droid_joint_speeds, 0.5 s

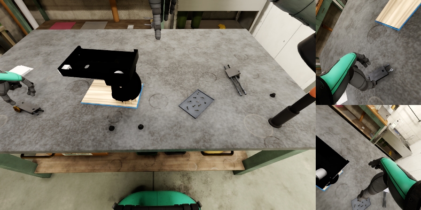R joints 103 20 -69 89 -122 96 -119, 581 -7 313, 0 0 -100, 100 0 0, 96, tips 15 -12 123, 21 106 124, 4 106 125, -13 107 122, -28 104 102. L joints 36 61 -9 73 67 -77 -34, 517 548 70, -19 17 -97, -91 33 23, 53, tips 15 -13 124, 24 -81 125, 6 -81 125, -10 -40 66, -21 -39 59. Torso joints 205. Base. Camera 155 -1 485, 60 -1 -80, -1 -100 0

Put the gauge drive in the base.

[0.00, 0.00, 0.00, 0.00, 0.00, 0.00, 0.00, 0.00, 0.000, 0.000, 0.000, 0.000, 0.000, 0.000, 0.000, 0.000, 0.000, 0.000, 0.000, 0.000, 0.000, 0.000, 0.000, -0.14, -0.04, 0.02, -0.09, 0.01, 0.16, -0.11, 0.45, 0.000, 0.000, 0.000, 0.000, 0.000, 0.000, 0.000, 0.000, 0.000, 0.000, 0.000, 0.000, 0.000, 0.000, 0.000, 0.000, 0.000, 0.000, 0.000]
